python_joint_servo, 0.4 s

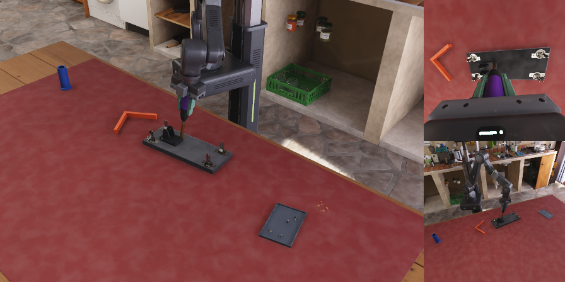R joints -64 41 83 -9 62 43, 367 409 158, 8 -15 -99, -43 89 -17, 30. Torso joints 438. Base. Camera 938 1596 971, -40 -70 -59, -87 50 0
arm.servo_j([-1.113, 0.722, 1.445, -0.159, 1.078, 0.743])
arm.gripper.move(0.030)
torso.move(0.438)
base.move(0.000, 0.000, 0.000)

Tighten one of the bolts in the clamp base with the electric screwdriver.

arm.servo_j([-1.095, 0.710, 1.464, -0.143, 1.054, 0.718])
arm.gripper.move(0.000)
